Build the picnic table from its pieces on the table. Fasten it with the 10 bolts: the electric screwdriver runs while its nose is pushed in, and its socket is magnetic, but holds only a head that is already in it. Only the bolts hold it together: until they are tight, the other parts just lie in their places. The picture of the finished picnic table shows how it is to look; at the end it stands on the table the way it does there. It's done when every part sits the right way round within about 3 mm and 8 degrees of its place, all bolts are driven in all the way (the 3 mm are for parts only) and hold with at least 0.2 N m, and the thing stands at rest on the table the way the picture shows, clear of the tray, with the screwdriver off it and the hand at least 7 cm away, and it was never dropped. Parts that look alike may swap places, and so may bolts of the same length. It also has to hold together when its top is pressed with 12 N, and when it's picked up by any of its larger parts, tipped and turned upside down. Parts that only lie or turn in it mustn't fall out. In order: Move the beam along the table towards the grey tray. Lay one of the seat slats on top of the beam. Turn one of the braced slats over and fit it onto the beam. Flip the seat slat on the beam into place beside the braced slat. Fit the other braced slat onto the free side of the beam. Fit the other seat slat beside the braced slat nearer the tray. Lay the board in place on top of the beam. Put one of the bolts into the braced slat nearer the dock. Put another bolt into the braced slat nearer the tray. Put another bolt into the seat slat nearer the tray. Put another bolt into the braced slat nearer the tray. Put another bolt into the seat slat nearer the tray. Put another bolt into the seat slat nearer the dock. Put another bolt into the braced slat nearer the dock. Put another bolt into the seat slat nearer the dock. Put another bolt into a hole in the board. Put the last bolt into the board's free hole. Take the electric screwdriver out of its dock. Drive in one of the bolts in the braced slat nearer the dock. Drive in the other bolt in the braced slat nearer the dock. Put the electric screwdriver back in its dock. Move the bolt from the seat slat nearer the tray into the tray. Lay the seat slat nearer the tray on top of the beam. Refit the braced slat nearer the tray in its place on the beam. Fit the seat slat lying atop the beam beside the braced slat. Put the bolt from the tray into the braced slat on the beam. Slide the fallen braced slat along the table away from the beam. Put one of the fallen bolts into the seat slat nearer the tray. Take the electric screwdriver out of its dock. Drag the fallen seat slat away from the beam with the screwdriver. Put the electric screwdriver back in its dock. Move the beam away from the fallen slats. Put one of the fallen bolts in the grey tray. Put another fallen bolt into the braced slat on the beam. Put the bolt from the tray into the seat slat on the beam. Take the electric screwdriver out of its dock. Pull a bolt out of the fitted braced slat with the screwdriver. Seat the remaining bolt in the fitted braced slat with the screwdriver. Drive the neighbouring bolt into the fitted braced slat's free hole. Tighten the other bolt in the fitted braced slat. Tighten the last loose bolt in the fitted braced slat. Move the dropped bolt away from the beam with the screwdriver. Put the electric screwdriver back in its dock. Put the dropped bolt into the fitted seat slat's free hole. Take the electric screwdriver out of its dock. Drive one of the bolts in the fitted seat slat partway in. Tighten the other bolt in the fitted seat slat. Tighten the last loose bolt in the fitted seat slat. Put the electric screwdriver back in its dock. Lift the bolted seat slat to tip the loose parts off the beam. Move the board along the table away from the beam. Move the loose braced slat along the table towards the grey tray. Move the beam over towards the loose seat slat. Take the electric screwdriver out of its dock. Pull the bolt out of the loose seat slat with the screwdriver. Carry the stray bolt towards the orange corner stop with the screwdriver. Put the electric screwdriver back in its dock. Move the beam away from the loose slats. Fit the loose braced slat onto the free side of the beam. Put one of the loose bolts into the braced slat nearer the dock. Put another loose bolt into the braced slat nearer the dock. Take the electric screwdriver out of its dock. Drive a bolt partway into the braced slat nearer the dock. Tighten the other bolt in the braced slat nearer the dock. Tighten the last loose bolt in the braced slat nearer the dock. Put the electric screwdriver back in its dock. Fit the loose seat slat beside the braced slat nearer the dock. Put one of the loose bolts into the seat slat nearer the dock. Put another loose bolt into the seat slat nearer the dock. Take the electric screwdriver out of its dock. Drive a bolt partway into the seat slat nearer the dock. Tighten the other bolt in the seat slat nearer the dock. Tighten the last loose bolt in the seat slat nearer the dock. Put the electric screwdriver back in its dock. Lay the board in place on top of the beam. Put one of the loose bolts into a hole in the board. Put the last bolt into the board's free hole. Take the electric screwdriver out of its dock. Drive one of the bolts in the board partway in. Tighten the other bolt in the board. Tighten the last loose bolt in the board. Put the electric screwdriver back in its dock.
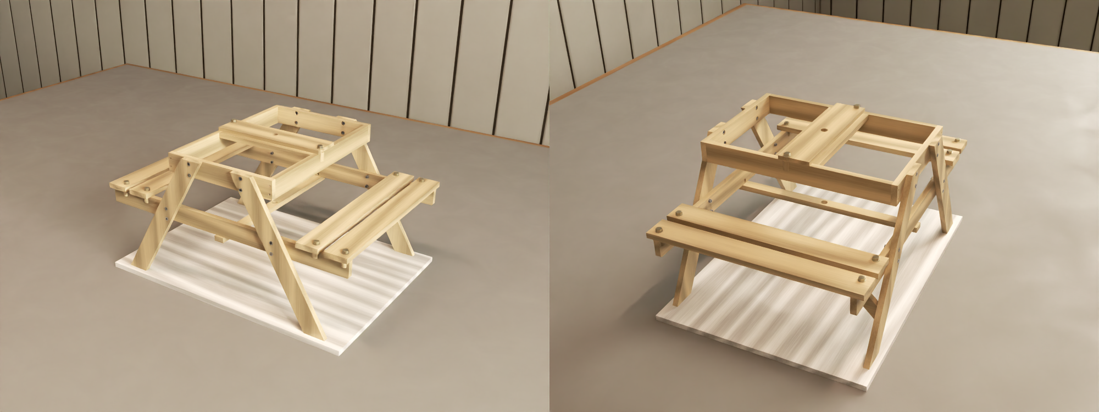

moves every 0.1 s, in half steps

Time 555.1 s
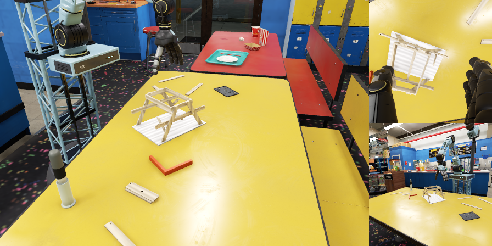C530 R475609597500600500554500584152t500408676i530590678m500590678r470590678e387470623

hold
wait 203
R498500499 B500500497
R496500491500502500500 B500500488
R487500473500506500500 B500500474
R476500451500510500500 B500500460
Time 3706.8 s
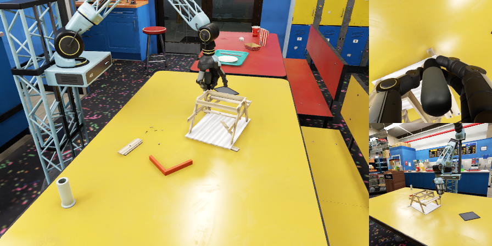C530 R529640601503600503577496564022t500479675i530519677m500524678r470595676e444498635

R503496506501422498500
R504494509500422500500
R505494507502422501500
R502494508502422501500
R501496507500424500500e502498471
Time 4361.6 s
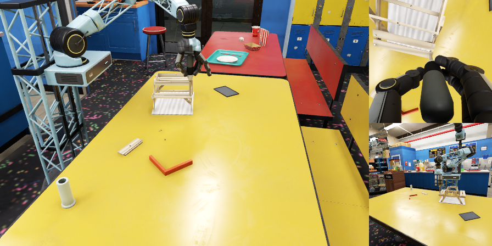C530 R504618597503600502599496514025t500478675i530517678m500527677r470595676e435527687

R500508500
R500510500
hold
hold
R500506500
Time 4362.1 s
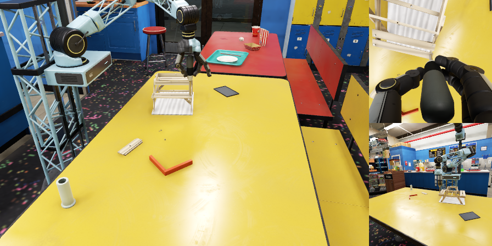C530 R504619597503600502599496514025t500478675i530517678m500527677r470595676e435528687

hold
hold
hold
hold
hold
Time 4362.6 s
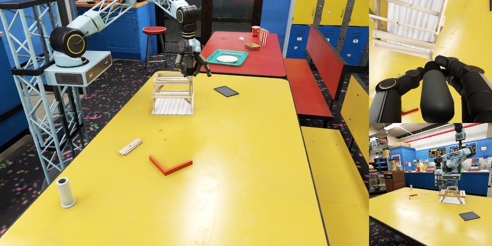C530 R504619597503600502599496514025t500478675i530517678m500527677r470595676e436528687

hold
hold
R500502500
R500498500
hold
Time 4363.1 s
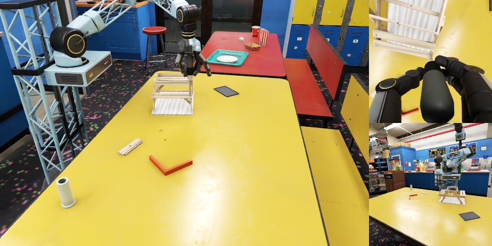C530 R504618597503600502599497514025t500478675i530517678m500527677r470595676e435528687

hold
hold
hold
hold
hold
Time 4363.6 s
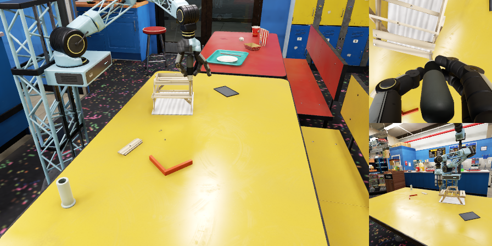C530 R504618597503600502599497514025t500478675i530517678m500527677r470595676e435528687

hold
hold
hold
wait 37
R500500500
R500494500
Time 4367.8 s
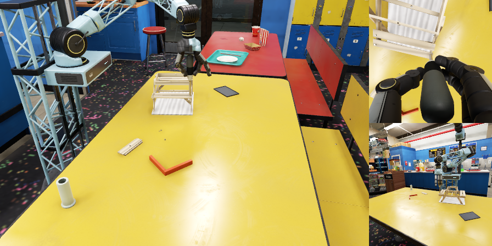C530 R504618597503600502599497514025t500478675i530517678m500527677r470595676e435528687

R500494500
hold
hold
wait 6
R500496500
R500494500
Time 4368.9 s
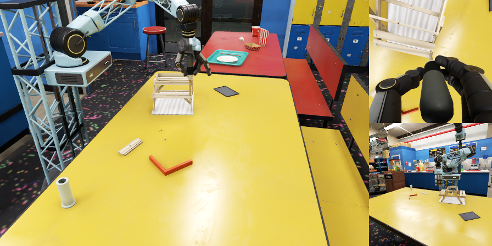C530 R504617597503600502599497514025t500478675i530517678m500527677r470595676e435527687

hold
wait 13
R498500499
R500502500
R500502500
hold
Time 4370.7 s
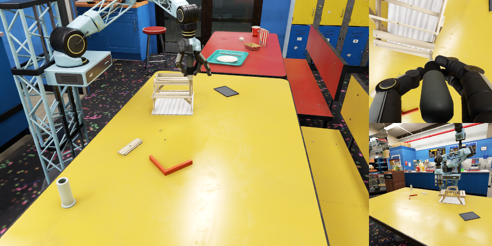C530 R504618597503600502599497514025t500478675i530517678m500527677r470595676e435528688

hold
hold
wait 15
R500500500
hold
hold
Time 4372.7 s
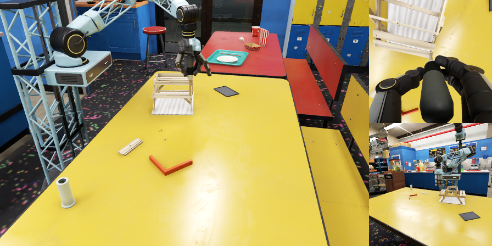C530 R504618597503600502599497514025t500478675i530517678m500527677r470595676e435528688

hold
hold
hold
hold
Rm500479493
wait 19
R498502499
R498504499
R498508499
R500510500
R500508500i500478491
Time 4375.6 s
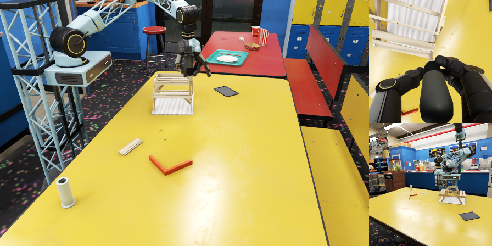C530 R504619597503600502599496514025t500478675i530517678m500527677r470595676e435528687

hold
hold
hold
hold
hold
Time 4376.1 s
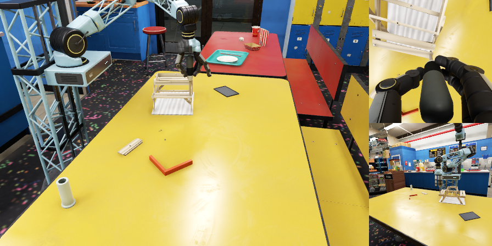C530 R504619597503600502599496514025t500478675i530517678m500527677r470595676e435528687

hold
hold
hold
hold
R500502500
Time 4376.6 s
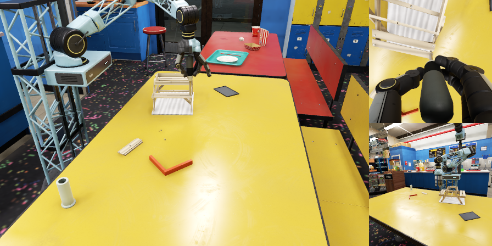C530 R504619597503600502599496514025t500478675i530517678m500527677r470595676e435528687

R500500500
R500498500
hold
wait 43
R500504500
R500506500
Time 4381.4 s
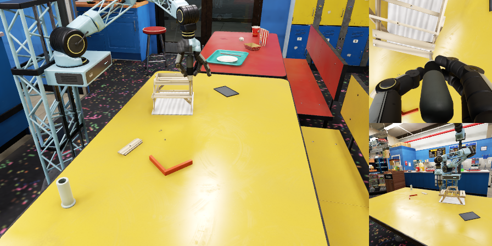C530 R504619597503600502599496514025t500478675i530517678m500527677r470595676e435528687

R500508500
R500508500
R500508500
hold
hold
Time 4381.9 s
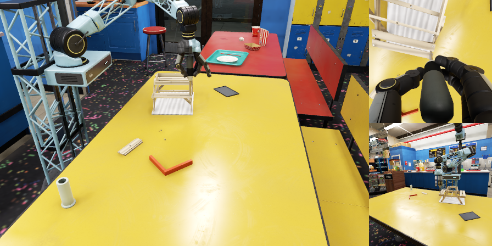C530 R504619597503600502599496514025t500478675i530517678m500527677r470595676e435528687

hold
hold
hold
hold
hold
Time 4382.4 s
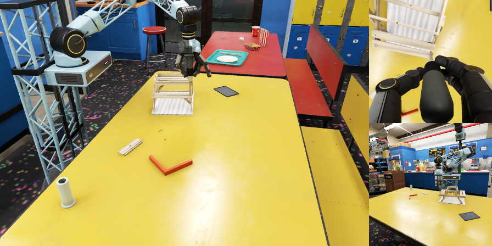C530 R504619597503600502599496514025t500478675i530517678m500527677r470595676e435528687

hold
hold
hold
hold
R500502500
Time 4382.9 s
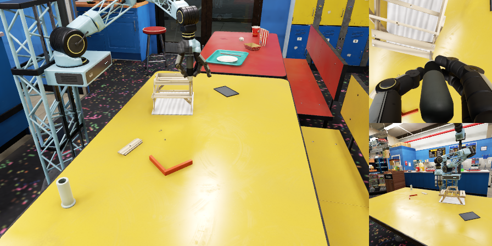C530 R504619597503600502599496514025t500478675i530517678m500527677r470595676e435528687

R500496500
R500496500
hold
hold
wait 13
R498502499
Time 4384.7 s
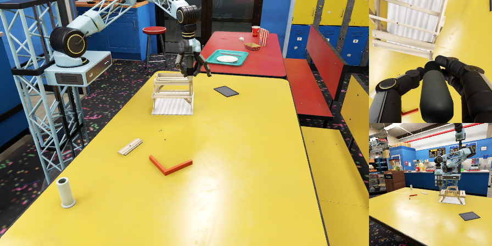C530 R504619597503600502599496514025t500478675i530517678m500527677r470595676e435528688

hold
R500504500
hold
hold
hold
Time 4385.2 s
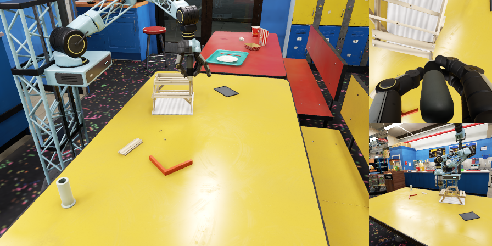C530 R504619597503600502599496514025t500478675i530517678m500527677r470595676e435528687

hold
hold
hold
hold
hold
R501504498
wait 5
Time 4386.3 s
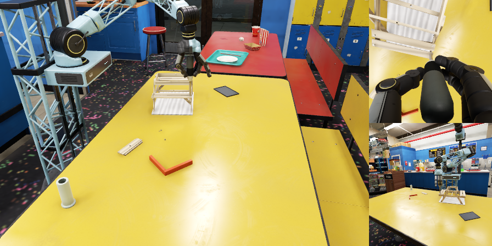C530 R504619597503600502599496514025t500478675i530517678m500527677r470595676e436528687

Re491466486
hold
R498502499
hold
hold
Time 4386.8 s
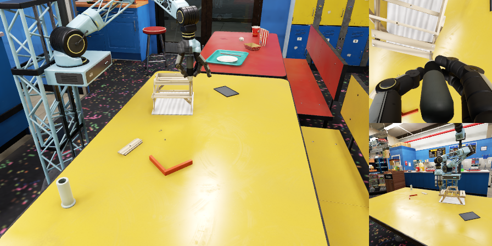C530 R504619597503600502599496514025t500478675i530517678m500527677r470595676e434523685

hold
hold
hold
hold
hold
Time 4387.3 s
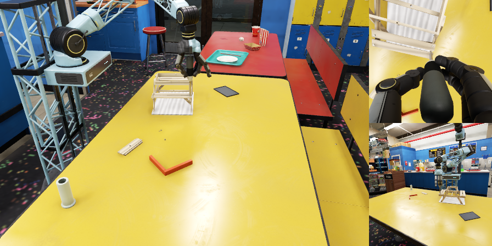C530 R504619597503600502599496514025t500478675i530517678m500527677r470595676e434523685

hold
hold
Re497492496
hold
hold
hold
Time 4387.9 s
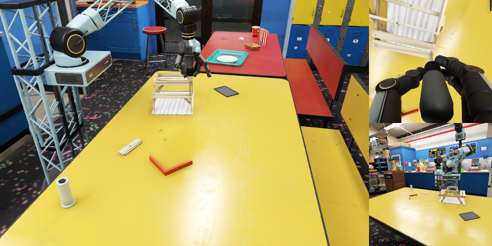C530 R504619597503600503599496514025t500478675i530517678m500527677r470595676e434522685

hold
hold
hold
hold
hold
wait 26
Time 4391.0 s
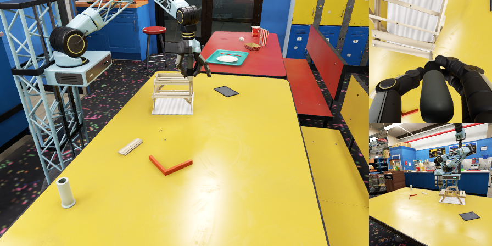C530 R504619597503600503599496514025t500478675i530517678m500527677r470595676e434522685

Re495478488
hold
hold
hold
R500504500
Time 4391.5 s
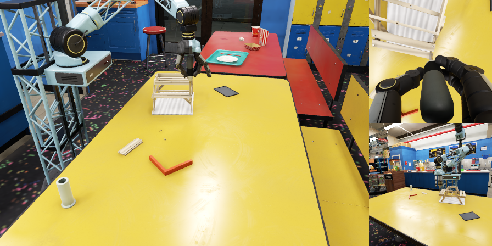C530 R504619597503600503599496514025t500478675i530517678m500527677r470595676e433519683

hold
hold
hold
R500502500
hold
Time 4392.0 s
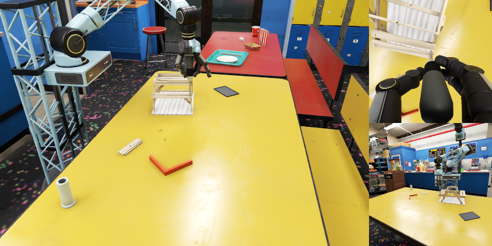C530 R504620597503600503599496514025t500478675i530517678m500527677r470595676e433519683

hold
hold
Re498498499
hold
hold
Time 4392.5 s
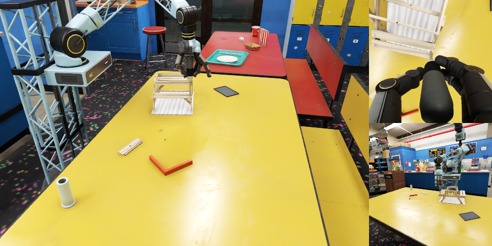C530 R504619597503600503599496514025t500478675i530517678m500527677r470595676e433518683

hold
hold
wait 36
R500504500
R500506500
R500506500
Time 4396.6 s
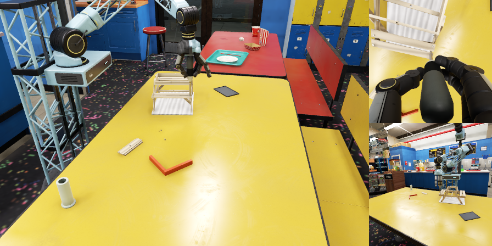C530 R504620597503600503599496514025t500478675i530517678m500527677r470595676e433518683

R500506500
R500506500
R500506500
R500508500
R498506499500502500500
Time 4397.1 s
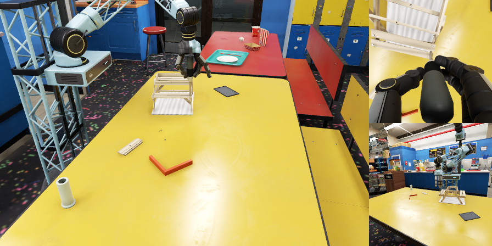C530 R504620597503600503599496514025t500478675i530517678m500527677r470595676e433519682

R498506499
hold
R500508500
hold
hold
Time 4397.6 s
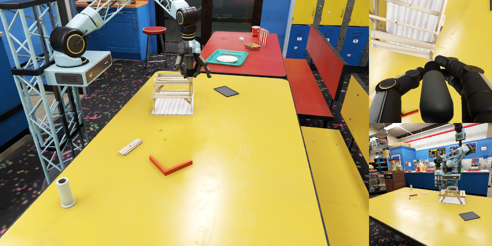C530 R504620597504600503599496513025t500478675i530517678m500527677r470595676e434519682

hold
hold
hold
hold
hold
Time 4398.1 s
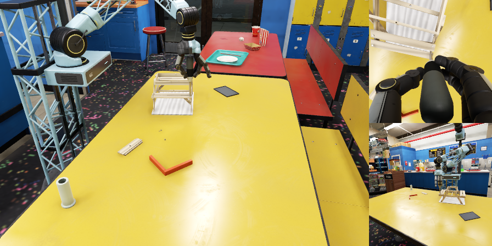C530 R504620597504600503599496513025t500478675i530517678m500527677r470595676e434519682

Re497494496
hold
hold
hold
hold
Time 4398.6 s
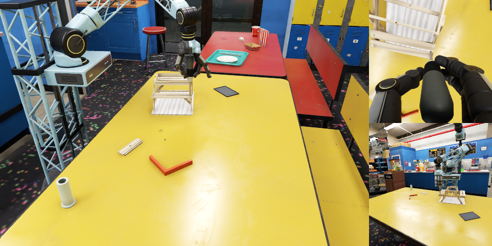C530 R504620597504600503599496513025t500478675i530517678m500527677r470595676e433517681

hold
hold
hold
hold
hold
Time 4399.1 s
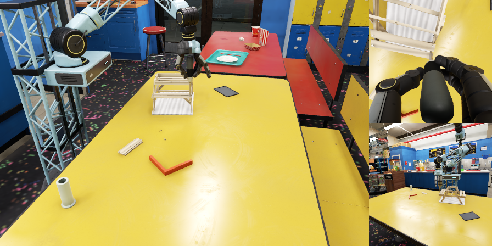C530 R504620597504600503599496513025t500478675i530517678m500527677r470595676e433517681

hold
hold
hold
hold
hold
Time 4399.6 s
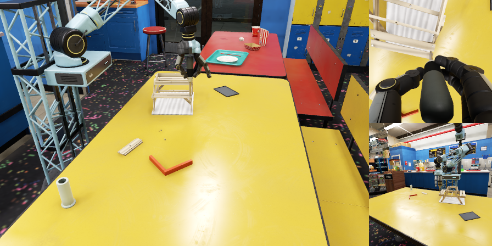C530 R504620597504600503599496513025t500478675i530517678m500527677r470595676e433517681

hold
hold
hold
hold
hold
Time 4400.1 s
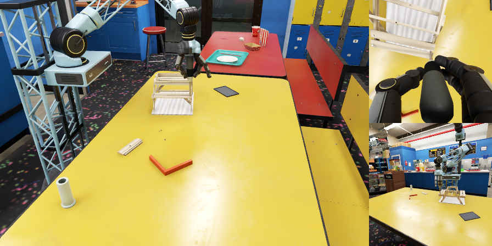C530 R504620597504600503599496513025t500478675i530517678m500527677r470595676e433517681

hold
hold
hold
hold
hold
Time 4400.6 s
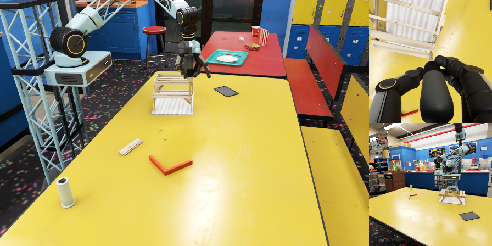C530 R504620597504600503599496513025t500478675i530517678m500527677r470595676e433517681

hold
hold
hold
hold
hold
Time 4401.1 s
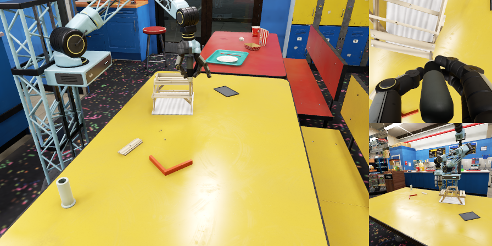C530 R504620597504600503599496513025t500478675i530517678m500527677r470595676e433517681

hold
hold
hold
hold
hold
